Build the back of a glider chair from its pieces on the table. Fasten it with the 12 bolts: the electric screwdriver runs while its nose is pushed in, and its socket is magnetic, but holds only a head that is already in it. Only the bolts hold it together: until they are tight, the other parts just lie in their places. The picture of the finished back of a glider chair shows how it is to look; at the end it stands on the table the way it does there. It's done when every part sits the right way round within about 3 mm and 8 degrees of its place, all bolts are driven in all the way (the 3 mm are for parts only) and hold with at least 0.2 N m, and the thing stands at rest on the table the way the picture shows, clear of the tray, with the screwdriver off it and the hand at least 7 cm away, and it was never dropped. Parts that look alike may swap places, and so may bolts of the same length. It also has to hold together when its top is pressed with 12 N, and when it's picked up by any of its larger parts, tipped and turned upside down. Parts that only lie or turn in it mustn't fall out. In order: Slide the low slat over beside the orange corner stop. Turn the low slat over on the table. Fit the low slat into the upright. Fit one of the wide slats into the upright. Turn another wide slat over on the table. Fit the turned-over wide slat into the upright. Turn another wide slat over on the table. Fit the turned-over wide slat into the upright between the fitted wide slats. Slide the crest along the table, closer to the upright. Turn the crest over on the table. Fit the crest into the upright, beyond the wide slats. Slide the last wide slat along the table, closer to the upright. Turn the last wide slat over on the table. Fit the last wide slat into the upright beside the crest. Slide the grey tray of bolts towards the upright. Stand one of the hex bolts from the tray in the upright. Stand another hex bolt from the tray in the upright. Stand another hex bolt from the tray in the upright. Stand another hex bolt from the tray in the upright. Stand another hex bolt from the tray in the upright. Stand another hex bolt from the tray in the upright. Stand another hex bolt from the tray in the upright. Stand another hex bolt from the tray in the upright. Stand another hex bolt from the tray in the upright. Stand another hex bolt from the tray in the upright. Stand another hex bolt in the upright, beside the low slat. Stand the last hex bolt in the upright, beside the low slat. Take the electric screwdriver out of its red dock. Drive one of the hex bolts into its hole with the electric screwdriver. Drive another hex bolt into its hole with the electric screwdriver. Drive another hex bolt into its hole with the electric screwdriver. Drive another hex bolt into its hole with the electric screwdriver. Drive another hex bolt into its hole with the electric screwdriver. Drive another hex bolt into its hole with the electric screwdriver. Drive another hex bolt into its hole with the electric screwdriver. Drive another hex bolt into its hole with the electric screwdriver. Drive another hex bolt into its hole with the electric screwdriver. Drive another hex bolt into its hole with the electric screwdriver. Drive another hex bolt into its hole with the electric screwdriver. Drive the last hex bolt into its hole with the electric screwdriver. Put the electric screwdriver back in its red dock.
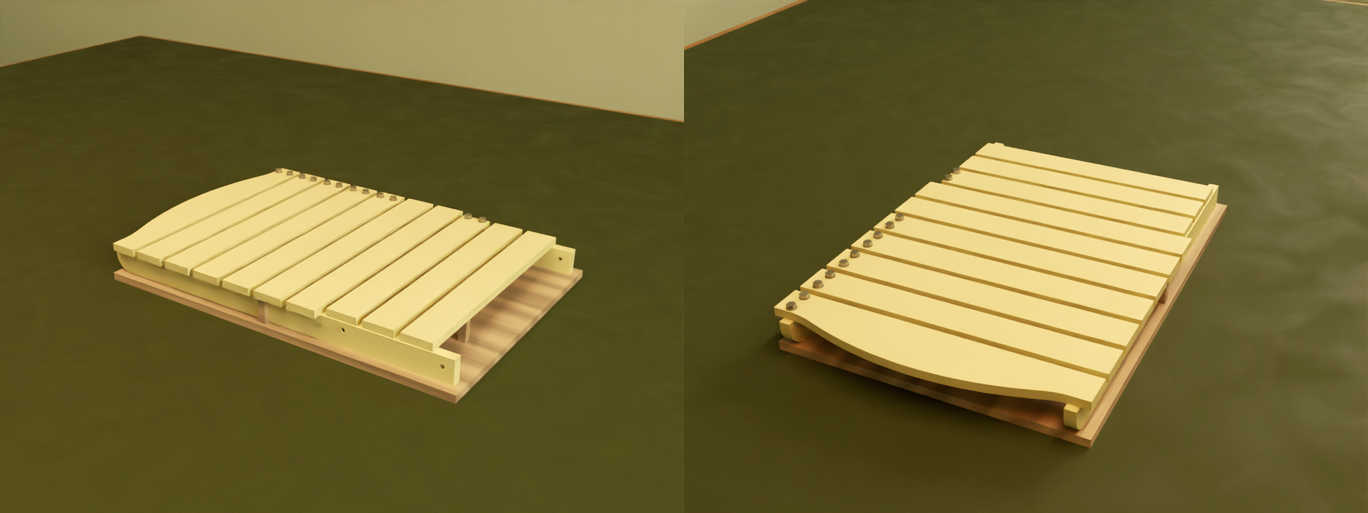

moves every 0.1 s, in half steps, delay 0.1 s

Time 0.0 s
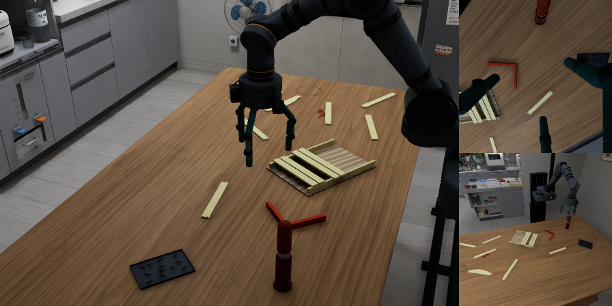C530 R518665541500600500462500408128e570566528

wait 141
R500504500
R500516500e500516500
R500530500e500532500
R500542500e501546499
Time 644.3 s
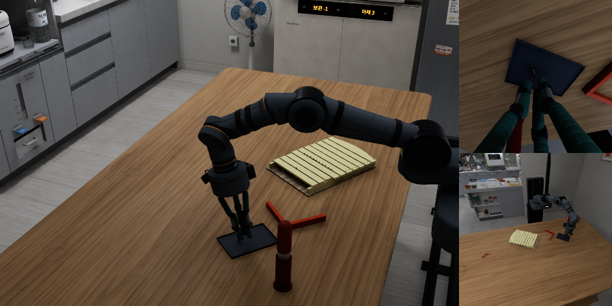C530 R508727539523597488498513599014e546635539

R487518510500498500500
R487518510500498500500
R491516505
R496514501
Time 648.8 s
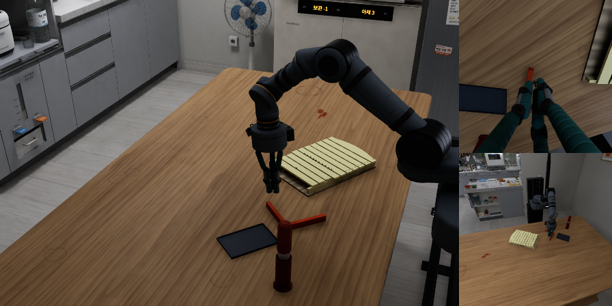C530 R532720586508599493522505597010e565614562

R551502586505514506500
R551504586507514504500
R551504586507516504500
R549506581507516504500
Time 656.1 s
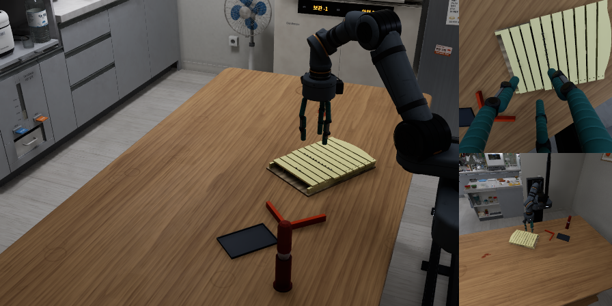C530 R566698627500600500543500590064e593600580

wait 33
R502500493
R503498480500498500500
R510492458500494500500
R516488435500492500500
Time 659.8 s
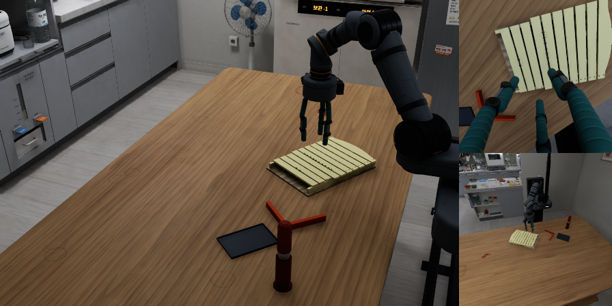C530 R566698625500600500542500591064e593599579

R516486418500490500500
R514486407499488499500
R511484401499488499500
R511484398499488499500
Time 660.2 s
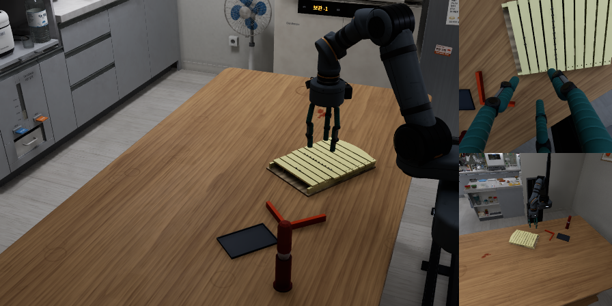C530 R570696608500600501535500594064e597592564

R510486397499488499500
R507488397499488499500
R503488398499486499500
R501486400497486497500
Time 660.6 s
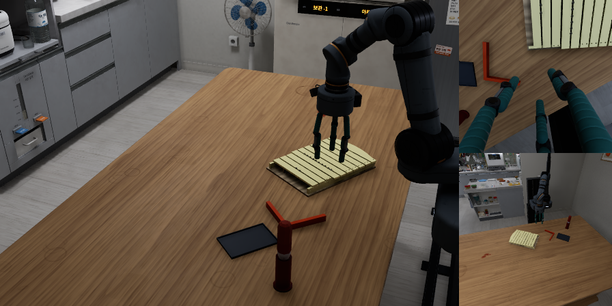C530 R572693586499600501527499596064e602586546

R497484401497488497500
R491484401499488499500
R489484401499486499500
R487484402499486499500
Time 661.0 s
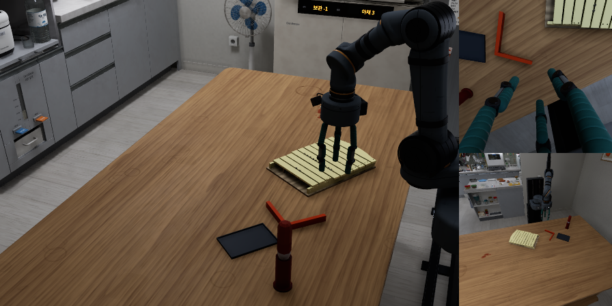C530 R571689565500600501517499599064e607584529

R487484402497488500500
R484482402497488500500
R483482403499486499500
R479484405499486499500
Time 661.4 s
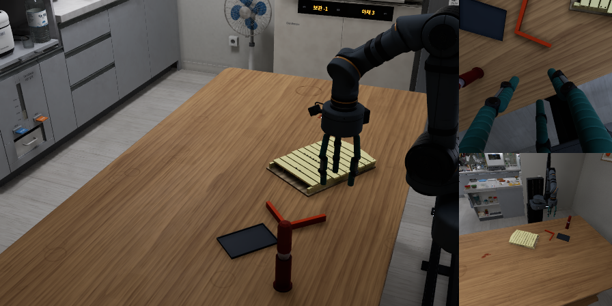C530 R568686544500600501508499600064e613583517

R471486406497488500500
R461486410497488500500
R450484415499486501500
R441486421499488501500
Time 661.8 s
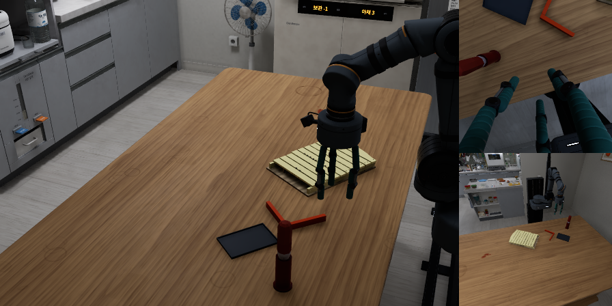C530 R562682523501600501498499600064e613583510

R434488427497488500500
R427488434497488500500
R425490444499490501500
R426492451499492501500
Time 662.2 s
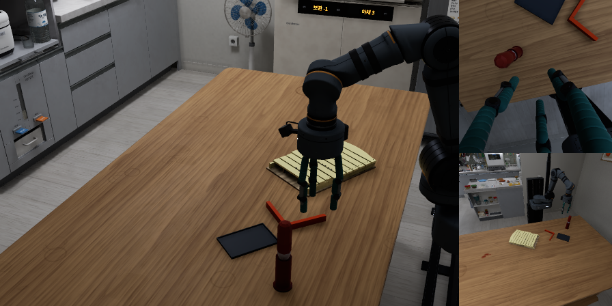C530 R548679507501600501488499599064e603585506

R440492463497494503500
R455494479497496503500
R475496491
R489500497
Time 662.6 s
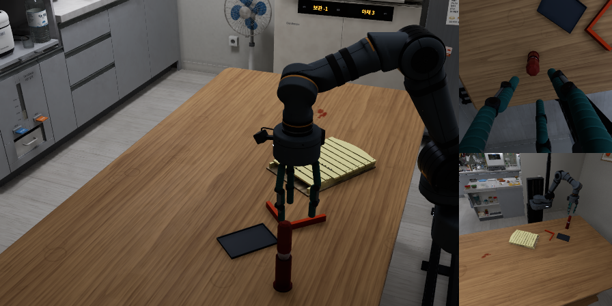C530 R536677498501600501484500599064e592589503

R497500500
hold
hold
hold
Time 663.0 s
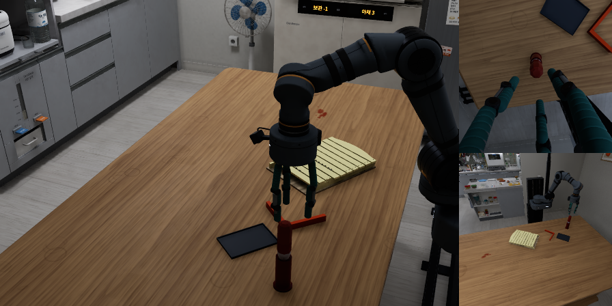C530 R534677498500600500483500599064e591589503

hold
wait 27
R499504501
R497508503
R494514505
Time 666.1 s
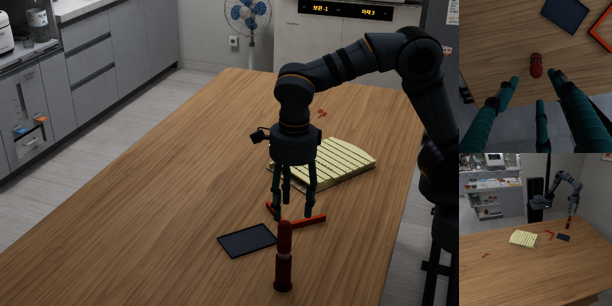C530 R534677498500600500483500599064e591589503

R491520508
R491528508
R491536508
R494544505
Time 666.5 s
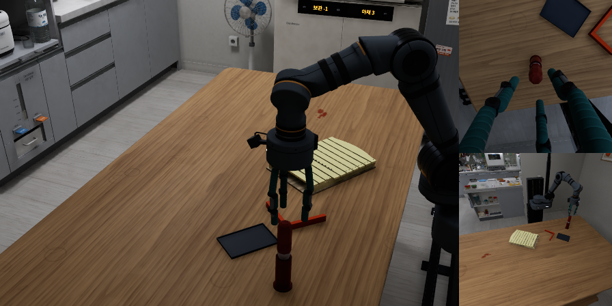C530 R533682500500600500484500599064e589591504

R497550503501498501500
R501552501
R501552501
R500550500
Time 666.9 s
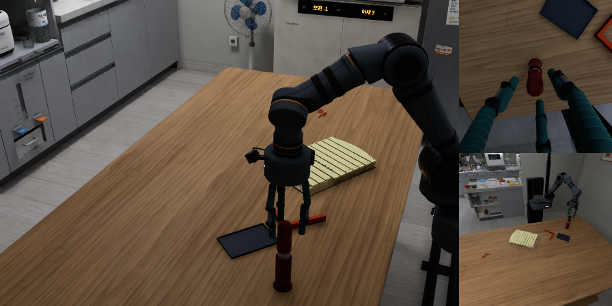C530 R532692501500600500483500599064e585593503

R499546499
R499538499
R500526500
R500516500
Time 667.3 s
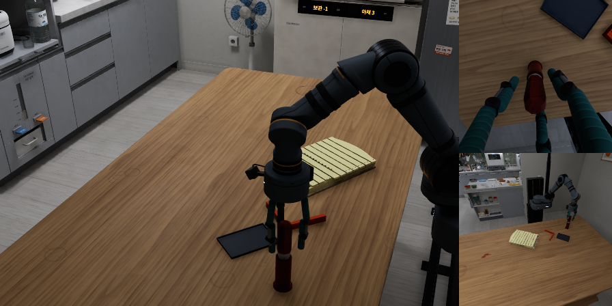C530 R532702500500600500483500599064e581596503

R500508500
hold
hold
R500500500500500500460
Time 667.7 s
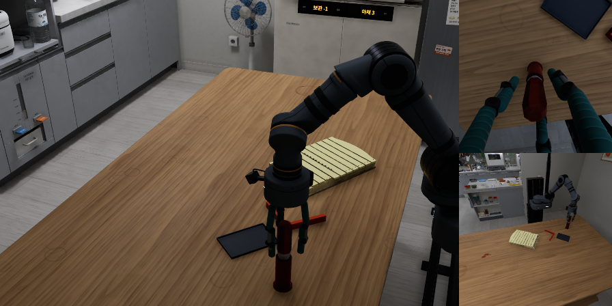C530 R532705501500600500483500599064e580596502

R500500500500500500460
R497500500500500500460
R497500500500500500464
R500500500
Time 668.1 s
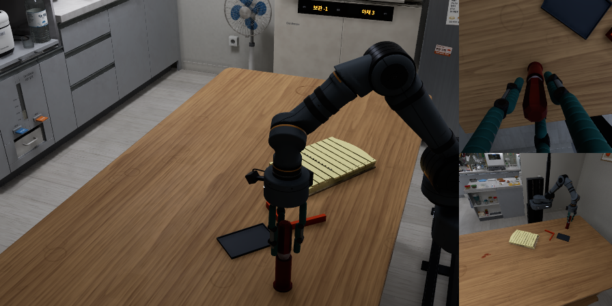C530 R532705501500600500483500599042e580597502

hold
hold
hold
hold
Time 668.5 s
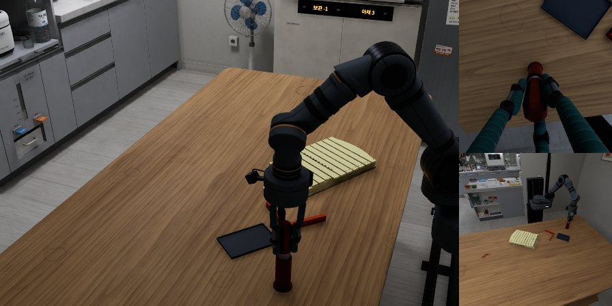C530 R532705501500600500483500599034e580597502

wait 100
R500498500
R501496501
R501488501
R501476501
R500462500
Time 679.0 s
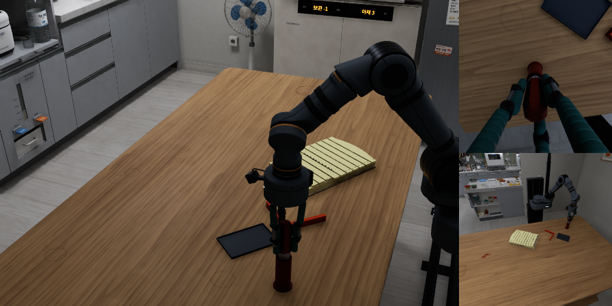C530 R532704501500600500483500599034e580596502

R500450500
R499442499
R499438501
R500440503
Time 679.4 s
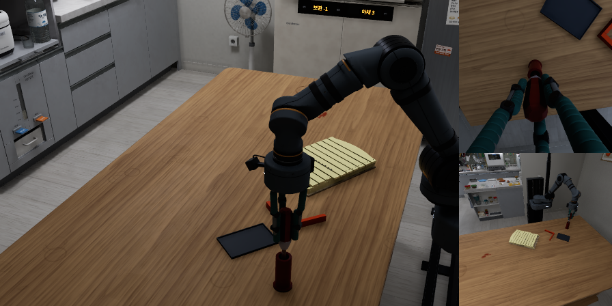C530 R532694501500600500483500599034e584593503

R501444499
R501456499
R500470500
R500484500
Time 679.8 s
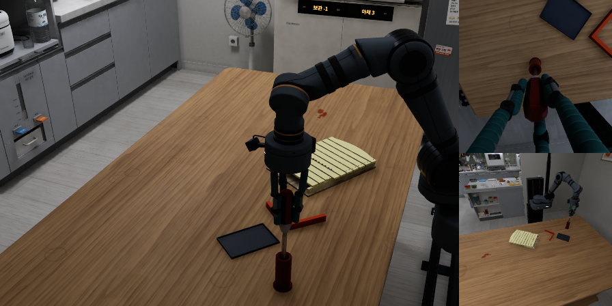C530 R532682501500600500483500599034e588591504

hold
hold
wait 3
R500498500
hold
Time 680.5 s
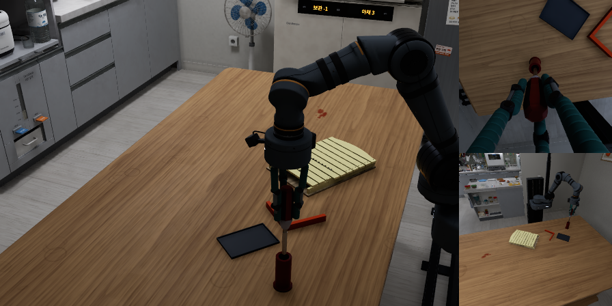C530 R532681501500600500483500599033e588590504

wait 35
R501498501
R505500511500502500500
R511500526500504500500
R521502549500508500500
R529504569500510500500
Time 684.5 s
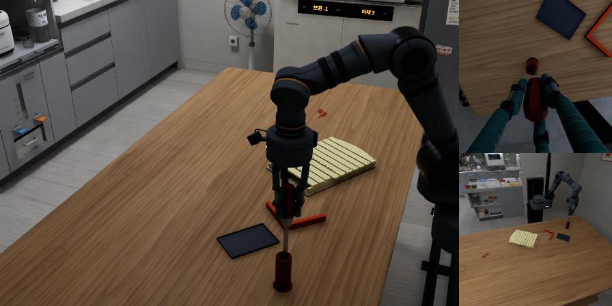C530 R533681504500600500485500599033e589590505

R534506583500512500500
R537508592501512499500
R540510592501512499500
R540508589501514499500
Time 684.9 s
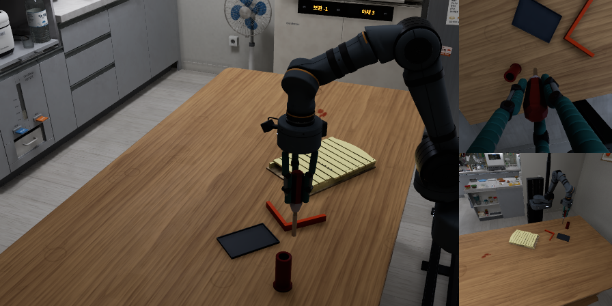C530 R541683523500600500494500600033e595587512

R540506589501514499500
R541506593501514499500
R541506596500514500500
R541506593500514500500
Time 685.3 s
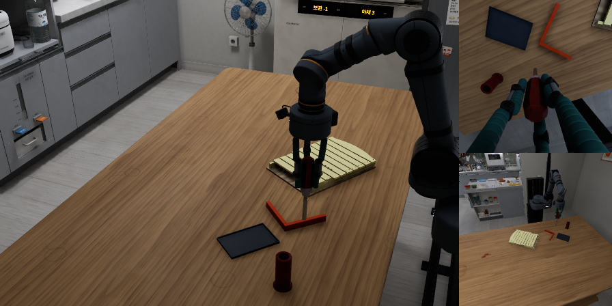C530 R550685542500600500504500600033e598586520

R539504590501512499500
R537506589501512499500
R539508590501514499500
R538508593501514499500
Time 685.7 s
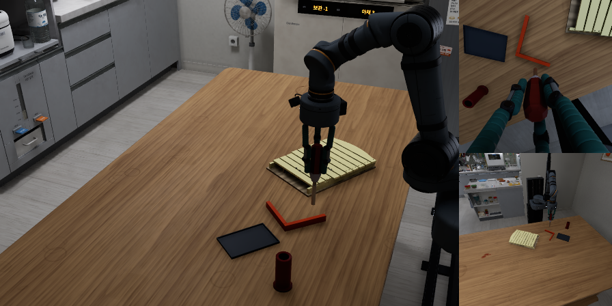C530 R558687562500600500514500599033e600585530

R537504594501514499500
R537504594500514500500
R540506594500514500500
R540508594503512500500
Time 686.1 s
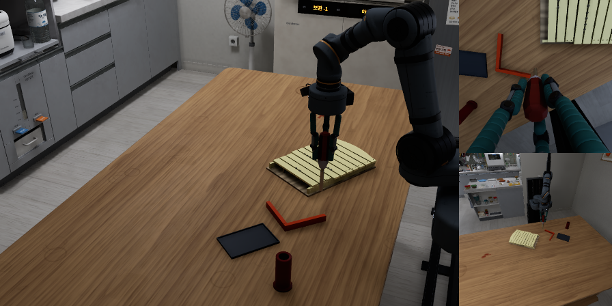C530 R566688583500600500524500597033e600586542

R540508592503512500500
R540508592503514500500
R538506593501514501500
R537508592500514500500
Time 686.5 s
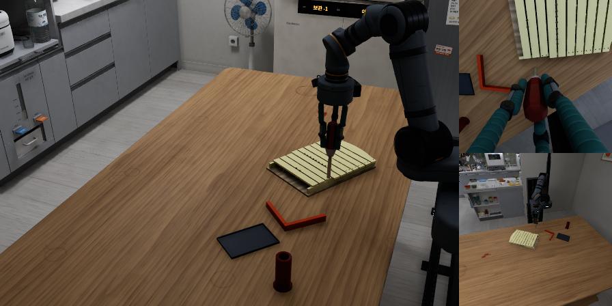C530 R575690603500600501534499594033e600589555

R534510583501512499500
R531512570503510500500
R521514546
R512516524501504501500
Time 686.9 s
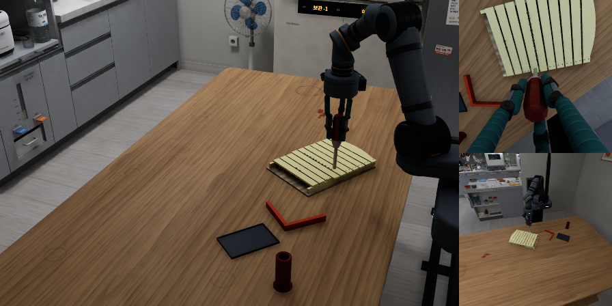C530 R582693620501600500542499591033e602592570

R504514510
R500508503
R500502500
hold
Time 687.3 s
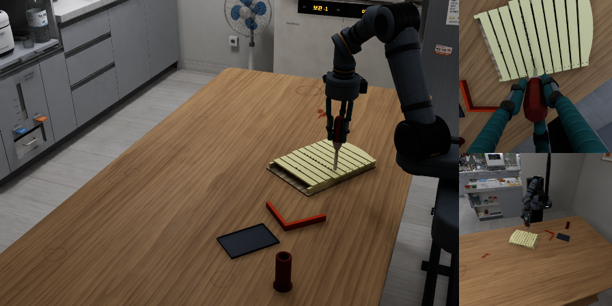C530 R583696622500600501543499590033e602594573

hold
R499498499
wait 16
R499498501
R497500506
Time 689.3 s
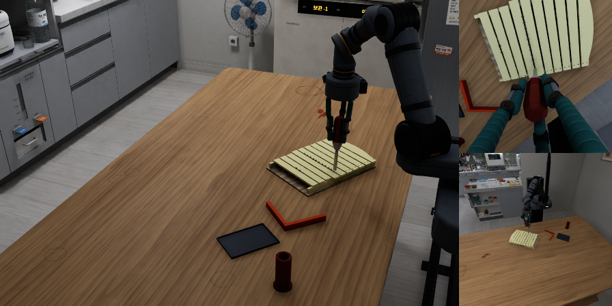C530 R582696622500600501543499590033e602594573

R493500510
R491500511
R493500510
R495500510
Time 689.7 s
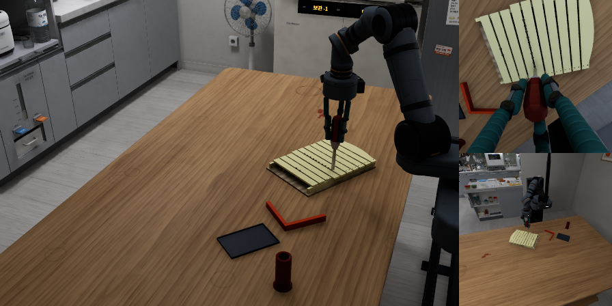C530 R581697624500600501543499590033e601595575

R496502507
R497504503
R499504501
R500504500
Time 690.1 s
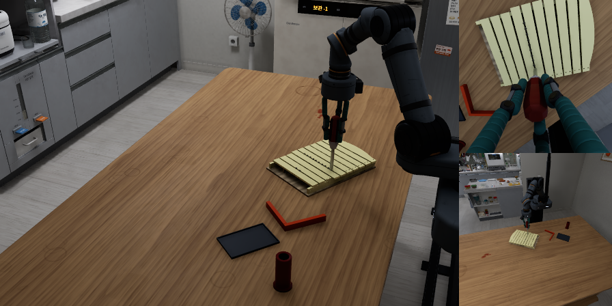C530 R580698625500600501543499591033e600596576

R500504500
R500508500
R499510499
hold
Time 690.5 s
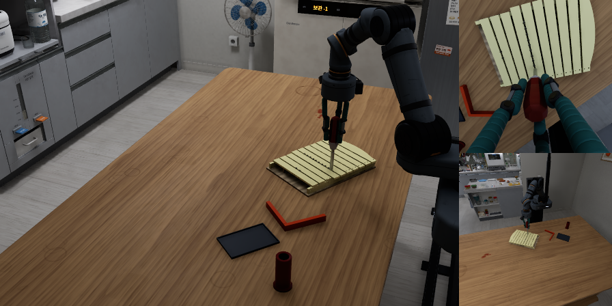C530 R580698625500600501543499590033e600596577

R500508500
hold
hold
hold
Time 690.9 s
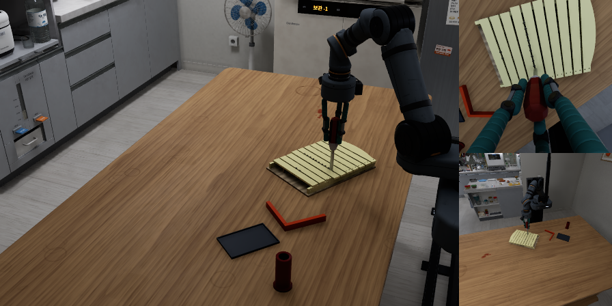C530 R580699625500600501542499591033e600596577

hold
hold
hold
hold
